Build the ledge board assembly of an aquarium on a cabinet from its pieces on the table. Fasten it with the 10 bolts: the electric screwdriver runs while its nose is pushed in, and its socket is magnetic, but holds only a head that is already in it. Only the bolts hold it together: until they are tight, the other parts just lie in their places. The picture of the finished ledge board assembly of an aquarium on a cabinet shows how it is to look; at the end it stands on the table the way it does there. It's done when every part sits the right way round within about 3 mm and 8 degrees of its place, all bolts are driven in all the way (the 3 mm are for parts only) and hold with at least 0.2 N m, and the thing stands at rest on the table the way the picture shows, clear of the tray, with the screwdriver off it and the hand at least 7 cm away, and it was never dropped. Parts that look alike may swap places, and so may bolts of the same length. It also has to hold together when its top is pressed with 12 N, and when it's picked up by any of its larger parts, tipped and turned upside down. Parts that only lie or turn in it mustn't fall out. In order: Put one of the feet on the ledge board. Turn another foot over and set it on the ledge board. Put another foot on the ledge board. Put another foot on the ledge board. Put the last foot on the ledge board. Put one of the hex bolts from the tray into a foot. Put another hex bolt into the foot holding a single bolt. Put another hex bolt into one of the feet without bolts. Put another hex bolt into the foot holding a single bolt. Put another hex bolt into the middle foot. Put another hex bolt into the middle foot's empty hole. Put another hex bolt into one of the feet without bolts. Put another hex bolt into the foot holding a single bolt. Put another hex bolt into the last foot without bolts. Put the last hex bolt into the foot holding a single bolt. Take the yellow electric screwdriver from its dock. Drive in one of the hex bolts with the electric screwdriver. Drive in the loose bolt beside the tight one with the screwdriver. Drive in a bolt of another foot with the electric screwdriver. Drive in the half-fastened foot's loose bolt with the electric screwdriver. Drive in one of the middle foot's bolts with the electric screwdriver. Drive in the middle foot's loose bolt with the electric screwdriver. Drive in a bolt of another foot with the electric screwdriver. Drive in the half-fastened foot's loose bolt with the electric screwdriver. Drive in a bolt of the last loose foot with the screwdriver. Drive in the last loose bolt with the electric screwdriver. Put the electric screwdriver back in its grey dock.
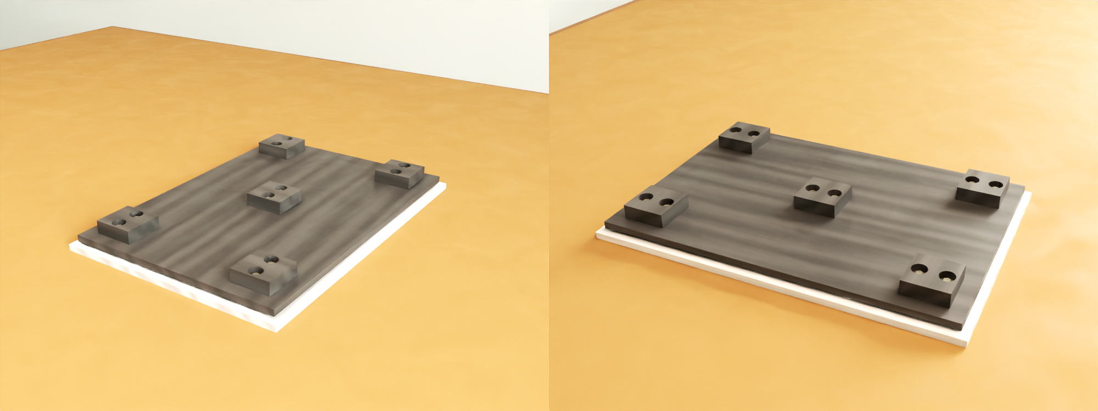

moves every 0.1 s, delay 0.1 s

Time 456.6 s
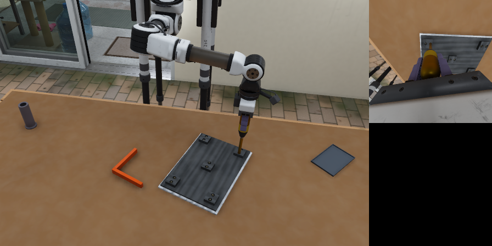C540 R553683466500600500478501402035e468617495

R500495500
R500495500500500500500
R500496500
hold
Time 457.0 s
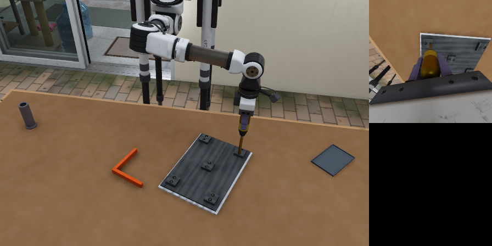C540 R553682466500600500479500402035e468616495

hold
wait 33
R500498500
R500496500
R500493500
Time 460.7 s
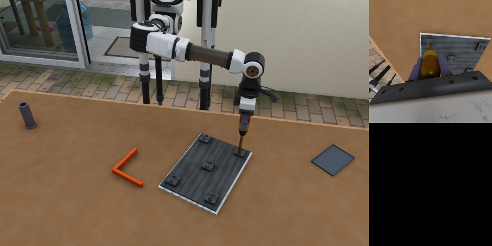C540 R553682466500600500479500402035e468616495

R498491500
R492491496500501500500
R482491492500503500500
R470492487500504500500
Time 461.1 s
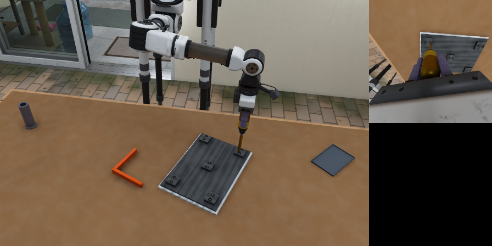C540 R552679465500600500479500402035e467615496

R461494483500505500500
R458496482500505500500
R460498483500505500500
R466501485500505500500
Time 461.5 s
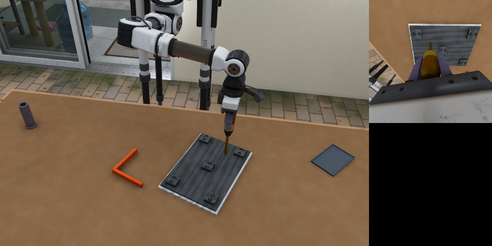C540 R537677458500600500472500404035e456614499

R472504488500504500500
R481506492
R491507496500501501500
R498506499
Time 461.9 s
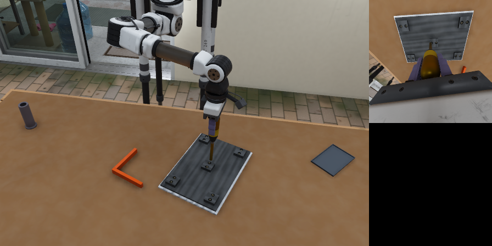C540 R525678453501600500467500406035e448615501

hold
hold
hold
hold
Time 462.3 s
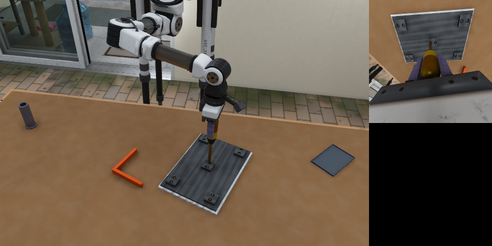C540 R525680453500600500467500406035e448616501

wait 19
R501500500
R501501500
R500502501
R500501501
R500500500
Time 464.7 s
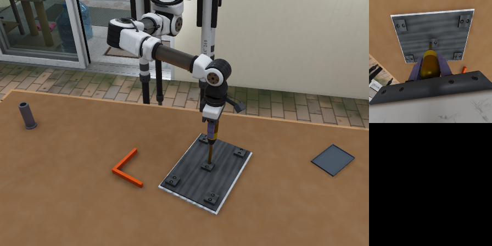C540 R525681453500600500467500406035e448616501

R501500499
R500500498
R500500498
hold
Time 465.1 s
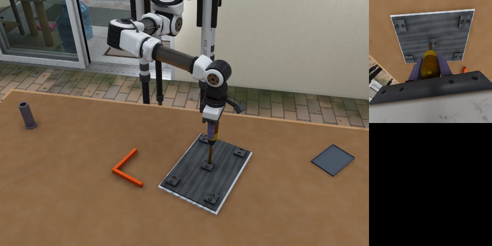C540 R525681452500600500467500406035e448616501

R501500500
hold
R500500500499500499500
hold
